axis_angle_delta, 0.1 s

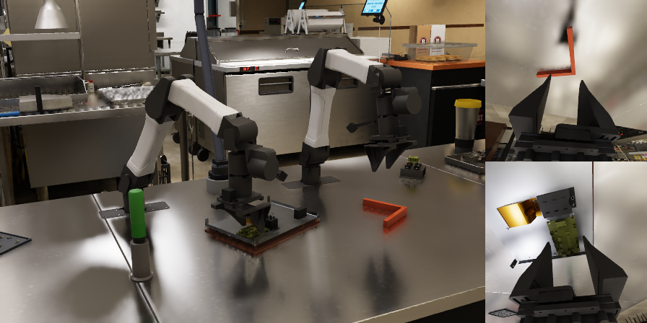R 409 -76 802, 0 -2 -100, 93 37 0, 58. L 370 342 890, 18 2 -98, -13 99 0, 52. Camera 1538 -589 1307, -89 38 -26, 40 92 -2

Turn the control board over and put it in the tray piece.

right position: 0.0 0.0 -0.2
left position: 0.0 0.0 0.0
